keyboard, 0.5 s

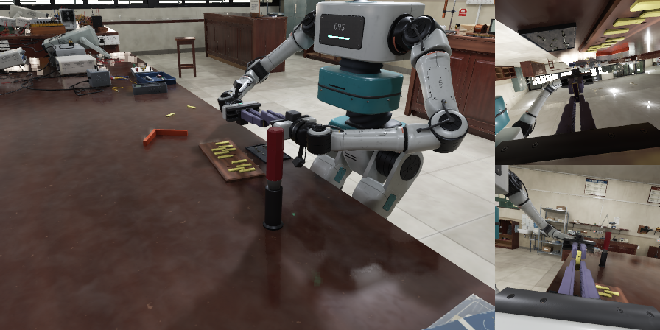R 49 367 1165, 48 0 -87, -87 1 -48, 12. L 59 338 1146, -48 -1 88, -88 0 -48, 10. Base. Camera 489, 0 40 91, 100 0 0

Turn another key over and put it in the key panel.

R> x12 L> d1 z17
